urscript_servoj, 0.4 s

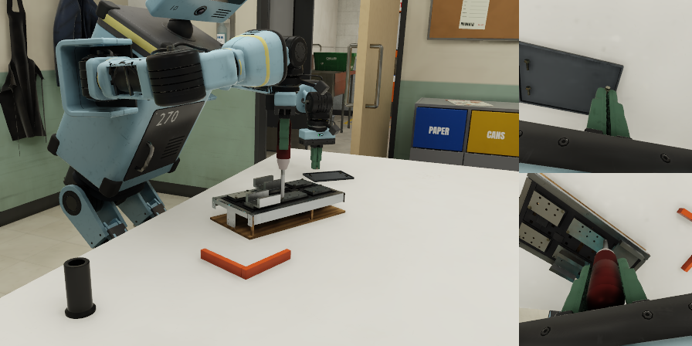R joints 122 32 -82 106 -85 98 55, 477 -117 206, 0 0 -100, 33 -94 0, 33. L joints 94 67 -77 118 -103 86 2, 430 333 48, 0 1 -100, -74 -67 0, 2. Torso joints 375. Base. Camera 851 -1163 422, -37 89 -25, 92 39 2
servoj([2.1373, 0.5557, -1.4334, 1.8505, -1.4813, 1.7128, 0.9600]) # right
rq_move(178) # right
servoj([1.6457, 1.1780, -1.3418, 2.0641, -1.7999, 1.4984, 0.0412]) # left
rq_move(251) # left
set_torso([0.375])
set_base([0.000, 0.000, 0.0000])

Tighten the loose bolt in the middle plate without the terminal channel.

servoj([2.1164, 0.5556, -1.4533, 1.8506, -1.5028, 1.6905, 0.9564]) # right
rq_move(254) # right
servoj([1.6367, 1.1739, -1.3479, 2.0565, -1.8062, 1.4906, 0.0390]) # left
rq_move(255) # left
set_torso([0.379])
set_base([0.000, 0.000, 0.0001])
